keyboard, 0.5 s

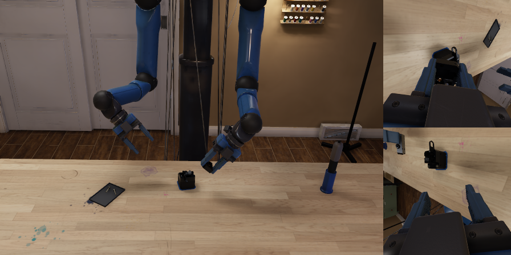R -166 727 1183, 66 73 -18, -74 57 -36, 65. L 84 756 1091, -63 78 -6, -78 -62 8, 39. Base. Camera 877, 1 48 88, 100 -3 0

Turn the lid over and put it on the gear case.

R> d41 r3 s5 k7 q10 l24 z13 L> a48 r17 w31 i21 q9 j24 x10
